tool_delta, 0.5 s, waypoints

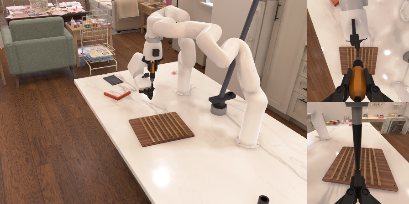R -2 849 1595, 43 37 -83, -89 0 -46, 0. L 11 654 1572, -1 100 -1, 94 1 35, 27. Camera 1740, 1 49 87, 100 -2 0

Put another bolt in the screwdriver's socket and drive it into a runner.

R500500500500500500500 L500500500500500487475
